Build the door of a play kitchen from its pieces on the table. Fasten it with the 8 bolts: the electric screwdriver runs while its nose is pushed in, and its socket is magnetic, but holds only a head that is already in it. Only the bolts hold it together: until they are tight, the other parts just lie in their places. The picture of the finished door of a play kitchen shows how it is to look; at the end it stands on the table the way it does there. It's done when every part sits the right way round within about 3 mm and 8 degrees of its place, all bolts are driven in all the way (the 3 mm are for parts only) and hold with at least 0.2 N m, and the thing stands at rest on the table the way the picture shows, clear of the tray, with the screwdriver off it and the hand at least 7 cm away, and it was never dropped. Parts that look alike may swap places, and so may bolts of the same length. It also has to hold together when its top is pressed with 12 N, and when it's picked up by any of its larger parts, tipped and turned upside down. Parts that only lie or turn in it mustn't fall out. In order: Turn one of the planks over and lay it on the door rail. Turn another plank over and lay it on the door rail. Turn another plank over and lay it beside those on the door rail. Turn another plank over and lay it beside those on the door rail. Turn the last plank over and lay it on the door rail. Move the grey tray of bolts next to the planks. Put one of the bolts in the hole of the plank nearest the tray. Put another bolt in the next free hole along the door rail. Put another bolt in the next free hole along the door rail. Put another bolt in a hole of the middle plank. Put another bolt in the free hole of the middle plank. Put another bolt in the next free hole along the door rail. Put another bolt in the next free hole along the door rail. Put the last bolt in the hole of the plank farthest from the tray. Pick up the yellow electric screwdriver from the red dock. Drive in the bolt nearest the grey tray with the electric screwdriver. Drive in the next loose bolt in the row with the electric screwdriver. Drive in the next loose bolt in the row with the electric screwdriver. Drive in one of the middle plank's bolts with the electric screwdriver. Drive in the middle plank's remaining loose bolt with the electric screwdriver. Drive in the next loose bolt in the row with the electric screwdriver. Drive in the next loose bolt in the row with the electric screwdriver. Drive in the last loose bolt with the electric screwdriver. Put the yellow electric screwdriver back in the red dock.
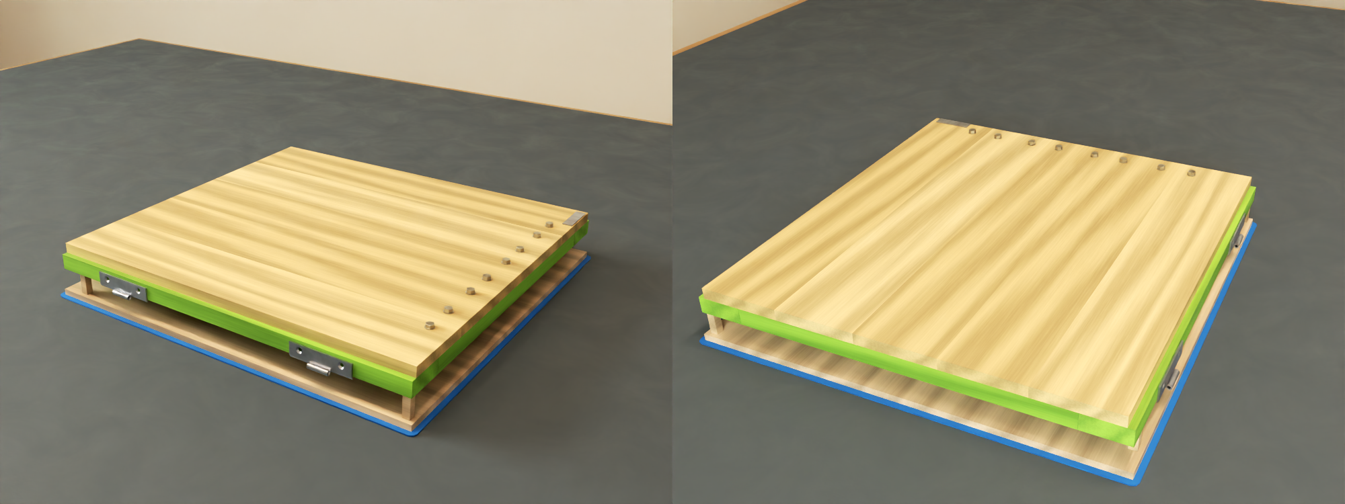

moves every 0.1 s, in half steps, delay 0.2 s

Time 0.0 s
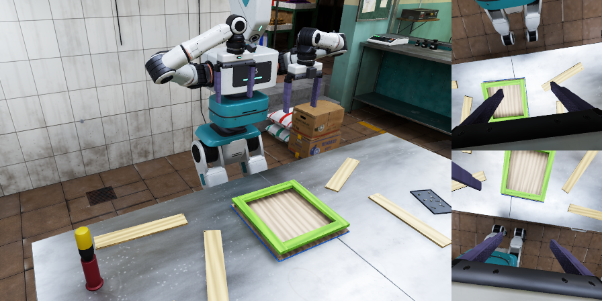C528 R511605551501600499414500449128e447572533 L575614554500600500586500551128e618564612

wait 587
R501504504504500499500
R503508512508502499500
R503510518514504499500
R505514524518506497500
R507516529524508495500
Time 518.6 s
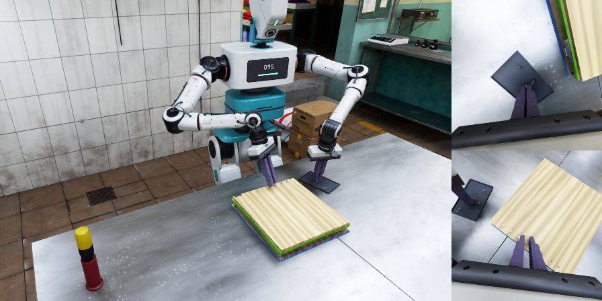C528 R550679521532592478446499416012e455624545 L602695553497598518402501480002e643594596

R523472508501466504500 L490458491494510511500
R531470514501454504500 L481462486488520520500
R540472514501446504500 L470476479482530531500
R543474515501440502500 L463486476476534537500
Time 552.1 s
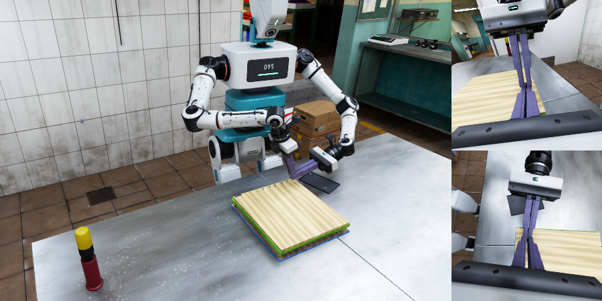C528 R570670528536592516540500408006e475619537 L568675528413532463461499592002e647638623

L500500500500500500496
hold
hold
hold
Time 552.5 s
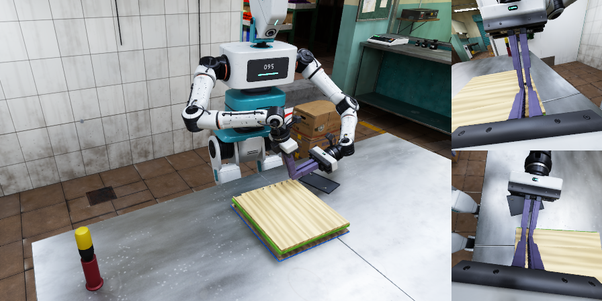C528 R570670528536592516540500408006e475619537 L568675528413532463461499592008e647638623

R500496500 L503500501500500500497
R500480500 L513496506
R497468499500502500500 L526490511
R490480497501508502500 L531488514
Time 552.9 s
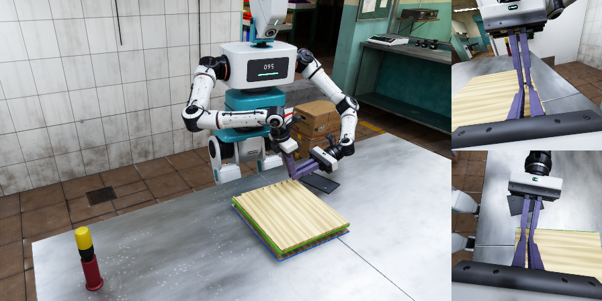C528 R570669528536592516540500408006e475618537 L569675528413532463461499592008e648637623

R482498492501516502500 L529490512
R466512484500532504500 L518496508507498502500
R447518476500546504500 L512502504520496503500
R436522474500554504500 L512506502536492503503
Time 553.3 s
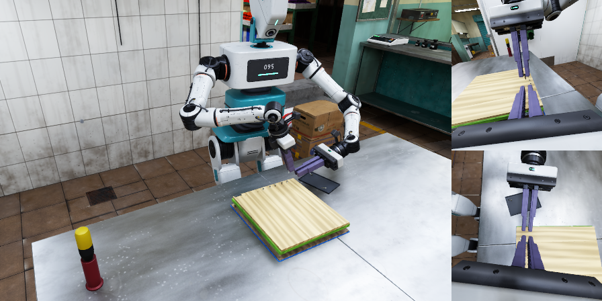C528 R567667526536592512531500405006e473617537 L575673531413532463461499592008e651636626

R433522471499558503500 L519508503551488504503
R432524469498560501500 L522510506560486504503
R432524469497560499500 L524510506562484504503
R436524474499556498500 L521510505562482504503
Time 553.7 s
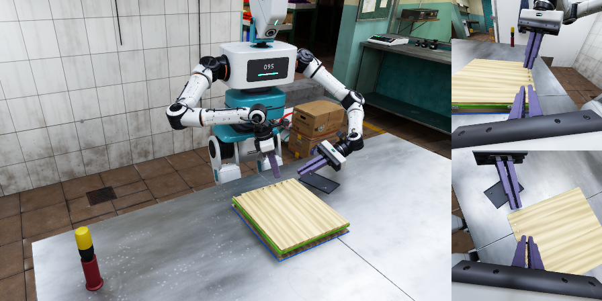C528 R551672519536593494484499401006e456619542 L579674532414542469454465581008e654629623

R444524477499550496500 L522510506561480502497e509458473
R459522484499536496500e462498519 L522510506562478499500
R475520491499522498500 L526508505561474497500
R489514494 L524508506559474496500
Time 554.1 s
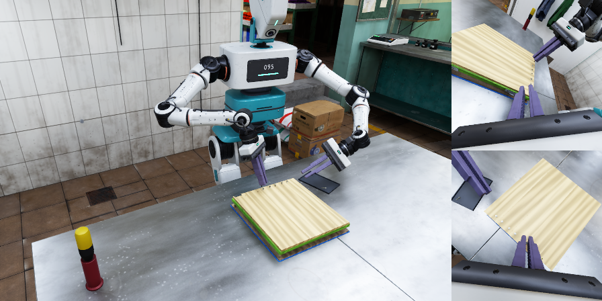C528 R539677514533592480450499414006e445619548 L583676533418553478444433549006e655621618

R497512499500502500500 L524510508559472496500
L521510509558472494500
L521510509557470492500
R500500500 L523510508556468491500
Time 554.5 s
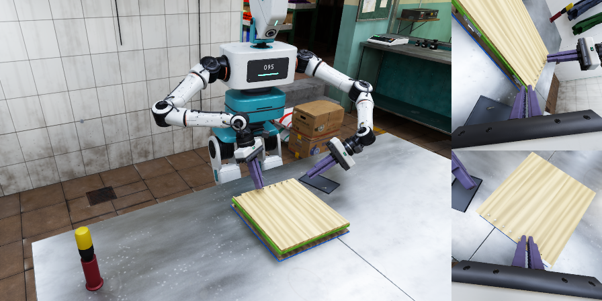C528 R537680514533592478446499416006e444619548 L588678534423562486437423509006e655616614

L524510508556466489500
L524508506555464487500
L524506506552464486500
L524508508550464485500
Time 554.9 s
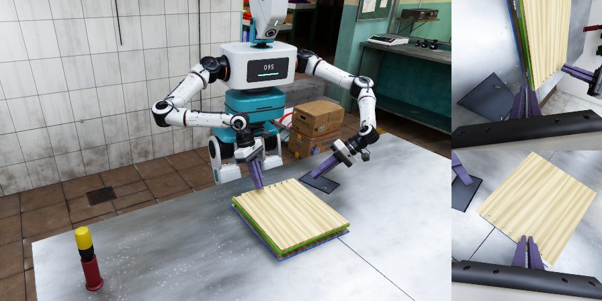C528 R538680514533592478446499416006e444620549 L594680535431572497436437456006e653608608

L524508508549462483500
L524508508548460481500
L522508506548460481500
L522510506544462481500
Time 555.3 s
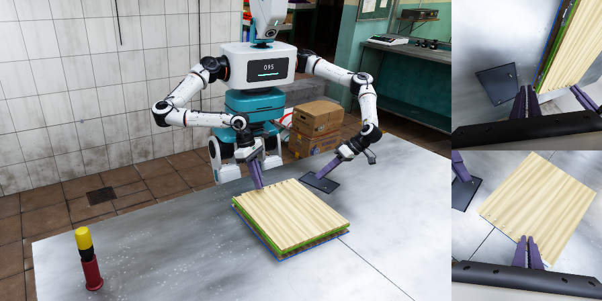C528 R538680514532592478446499416006e444620549 L599682537438579506446463424006e650604604

L520512507536466482500
L515510505525476486500
L509508501514486492500
hold
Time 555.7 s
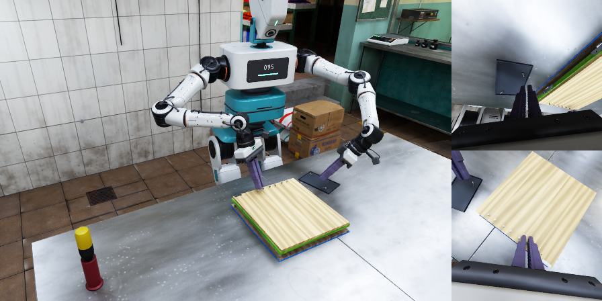C528 R537680514533592478446499416006e444620549 L603684538447583514467495406006e646601599

hold
hold
hold
hold
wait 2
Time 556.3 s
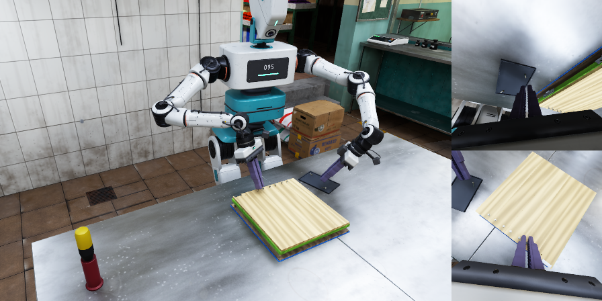C528 R538680514533592478446499416006e444620549 L604685538448584516471500404006e644601598

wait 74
R500502500 L500504500
R501504502 L500514500
R499506503 L500522500
R499506503 L498530501500498500500
R500506500 L498532501
R500506500 L500528500
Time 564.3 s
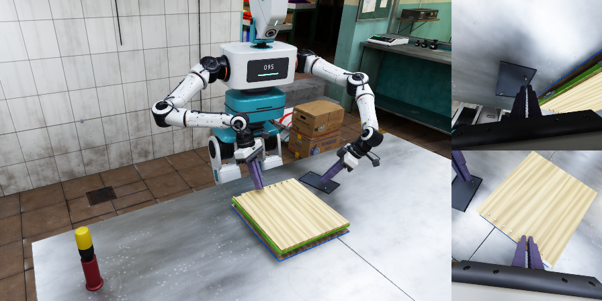C528 R537681514533592478446499416006e444620549 L604688538448584516471500404006e643604597

R499506498 L501518497
R497506499 L500510500
L500506500
R500502500
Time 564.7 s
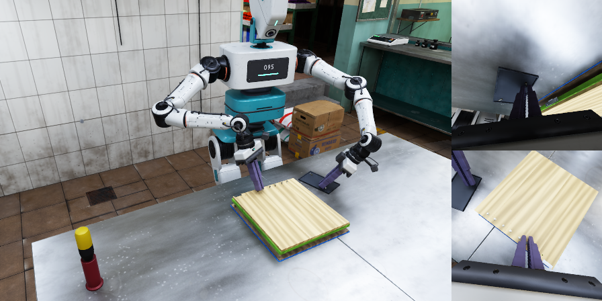C528 R537682514533592478446499416006e444620549 L604694538448584515472500404006e642607597

hold
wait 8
L500504500499500498497
R500504500
R501506502500500500506
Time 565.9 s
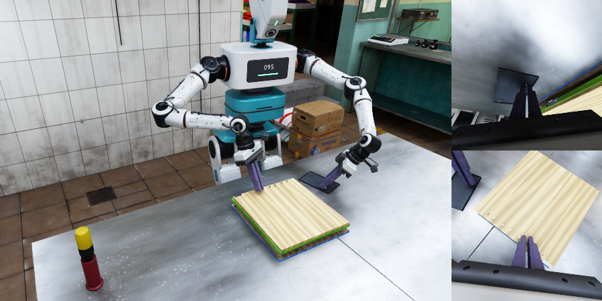C528 R537682514533592478446499416006e444620549 L604694538448584515472500404006e642606597

R501506502 L502504499500500500506
L500504500500500500497
hold
hold
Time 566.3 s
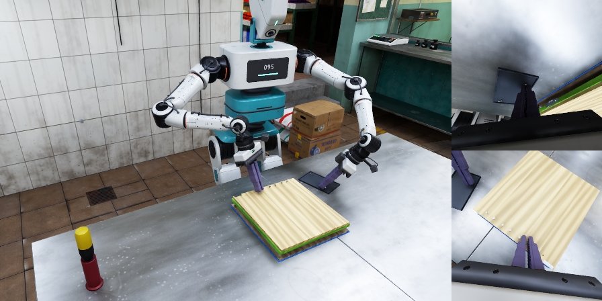C528 R537683514533592478446499416012e444621549 L604694538448584515472500404002e642606597

L500504500500500500506
hold
hold
R501498497
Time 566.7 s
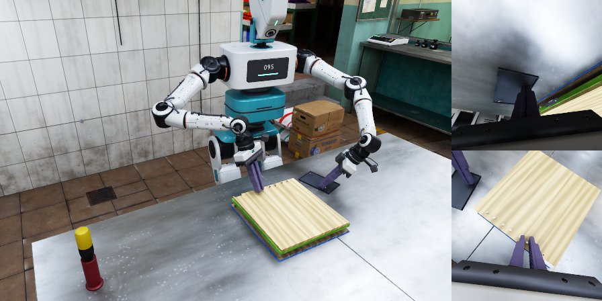C528 R537683514533592478446499416012e444621549 L604694538448584515472500404001e642606597

R500490500
R500484500
R500482500
R500484500 L500500500
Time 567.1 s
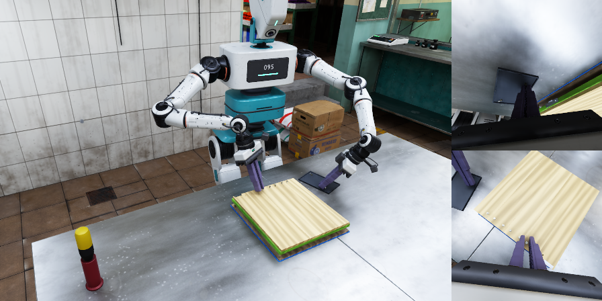C528 R537681514533592478446499416012e444620549 L604694538448584515472500404002e642606597

R504484500502496499500 L502488499
R514480503502488495500 L501474497498502501500
R532474511503472490500 L497460497493510503500
R549472520504456488500 L490458495484518504500
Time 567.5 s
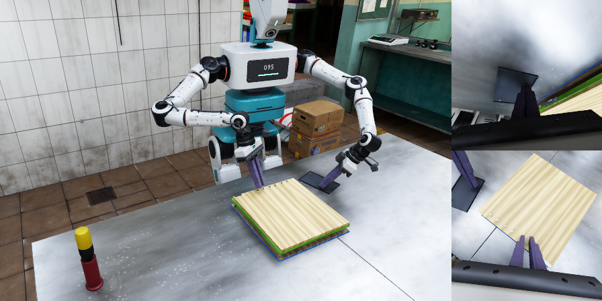C528 R539677515535592480450501414012e444619548 L604691538448584515471499404002e643605597

R562472525504446483500 L483468494473528508500
R567472529503442480500 L476482494466538511500
R566472530501442476500 L473490491462542513500e514498514
R566472530500444472500e530512490 L471494492459542512500
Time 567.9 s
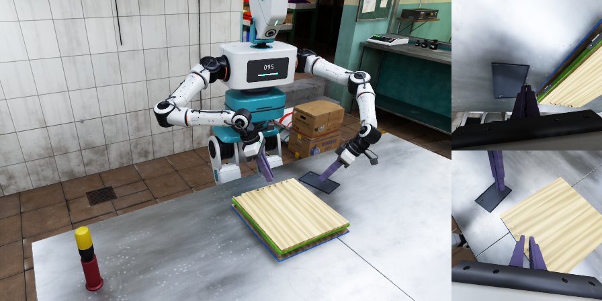C528 R551671520550587499486507401012e448619546 L600684537446583510453480414002e647602600

R566472530496446469500 L471492492459542510500
R563474529495450470500 L474492493458542508500
R547492522497462475500 L474494493457540506500
R530500512497476482500 L473492491455540507500
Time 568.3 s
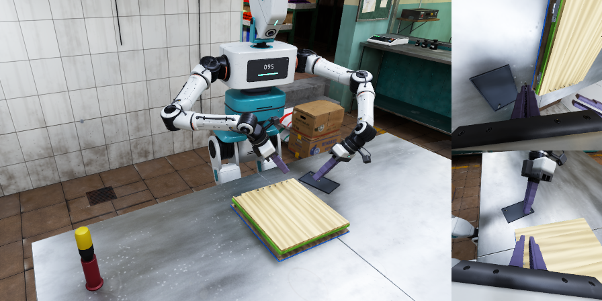C528 R564665525562576519523505403012e454622544 L594683535442582504434456440002e648601601

R513508506496488491500 L473492491457540504500
R503512503 L473492491457540504500
R500508500500500500500 L472492489456540502500
L474494489455540501500
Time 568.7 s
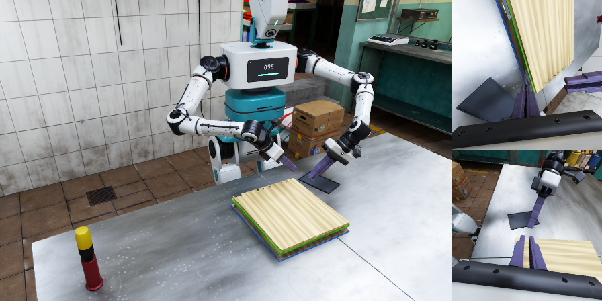C528 R570666528566570528539499408012e459626544 L588681533438579495423438486002e652604605

L473492491455538501500
R500500500 L474492493455538501500
L473492491452538499500
L473492491454538497500
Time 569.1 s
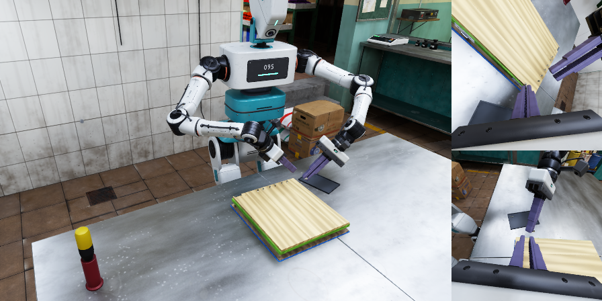C528 R570666528566570528539500408012e459626544 L583679532436576488424440525002e652607607

L473492491453536495500
L473492491453536495500
L474490493452536493500
L474492495452534493500
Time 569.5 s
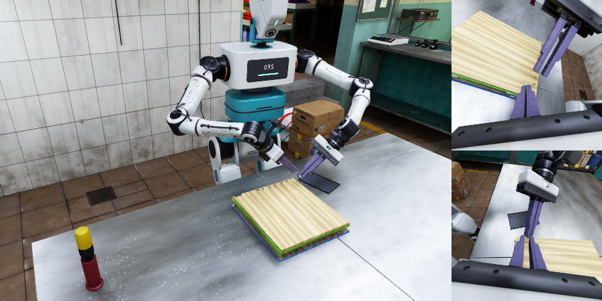C528 R570666528566570528539500408012e459626544 L576677530433571479438462568002e653612610

L476492492454532492500
L478494494460528492500
L483494496472520494500
L490496497481512497500
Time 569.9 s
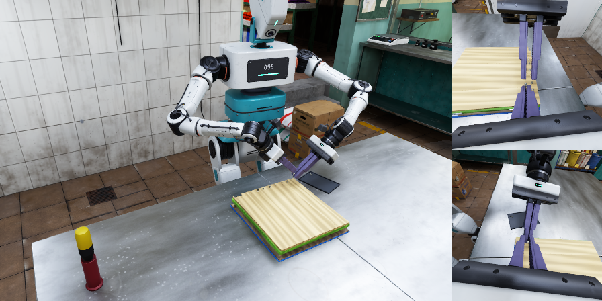C528 R570666528566570528539500408012e459626544 L571676529431567472456492589002e653615611

hold
L498500501
hold
hold
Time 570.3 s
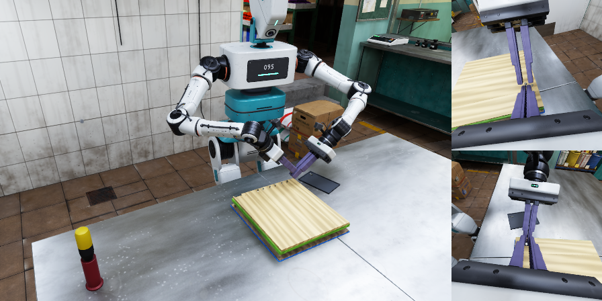C528 R570666528566570528539500408012e459626544 L569675528431566470461500592002e653616612

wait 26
R500504500
R500512500500498500500
R502516499
R502512499
R500506500
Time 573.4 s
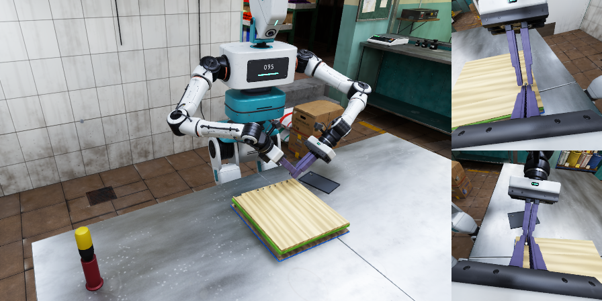C528 R570668528566570528540500408012e460627544 L569675528431566470461500592002e653616612

hold
R500502500
R500502500500500500497
hold
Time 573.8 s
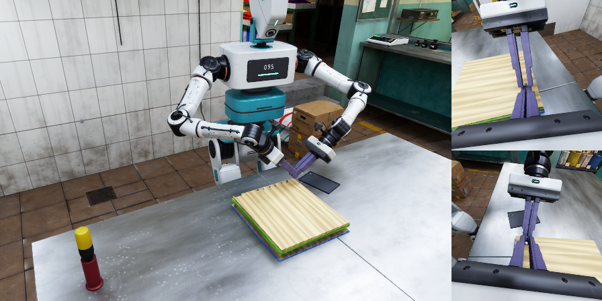C528 R570669528566570528540500408012e460627544 L569675528431566470461500592002e653616612

hold
R500498500500500500497
hold
R500500500
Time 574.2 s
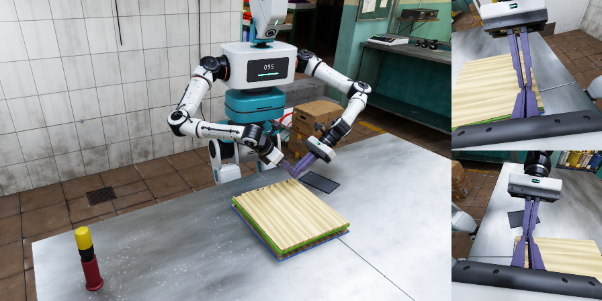C528 R570669528566570528540500408006e460627544 L569675529431566470461500592002e653616612

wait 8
L500500500500500500515
L500500500500500500507
hold
hold
hold
hold
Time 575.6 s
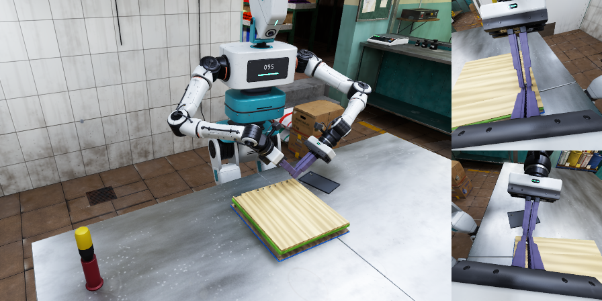C528 R570669528566570528540500408006e460627544 L569675529431566470461500592008e653616612

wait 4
R500492500 L504496500
R500476500 L512488504
R497470497500502500500 L522480506
R489484494499508503500 L525478509
